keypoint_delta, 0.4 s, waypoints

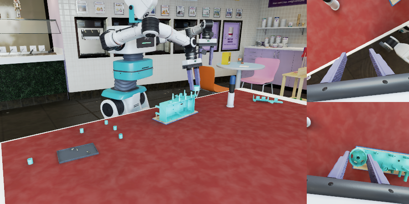R 247 308 1278, 15 98 -15, -73 1 -68, 50. L 359 203 1545, 0 100 0, -97 0 -25, 66. Base. Camera 462, 0 30 95, 100 1 0

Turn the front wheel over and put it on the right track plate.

R502509497489501496502501510 L500500500 B500500500
